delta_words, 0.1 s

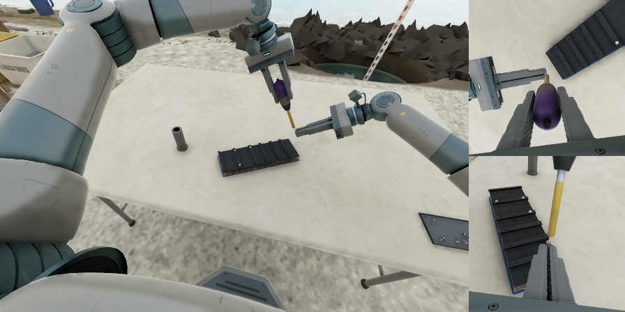R 245 469 507, -80 57 18, 23 1 97, 2. L 161 330 528, 45 89 -10, -86 46 20, 33. Base. Head 14 50. Camera 1333, 0 77 64, 100 0 0

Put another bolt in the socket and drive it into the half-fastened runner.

R left 3 up 5 away 4 tipaway 0 open 1 L up 1 tipaway 0 close 33 B500500500 E499500
